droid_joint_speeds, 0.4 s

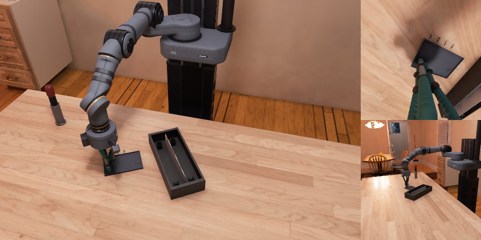R joints 61 -60 82 44 -16 63 64, 636 -142 22, 1 1 -100, -99 -14 -1, 5. Torso joints 804. Base. Camera 1294 323 886, -74 -21 -64, -27 96 -1

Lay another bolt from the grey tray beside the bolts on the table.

[0.17, -0.21, -0.20, 0.28, 0.02, -0.09, -1.00, 1.00, 0.000, 0.000, 0.000, 0.000]
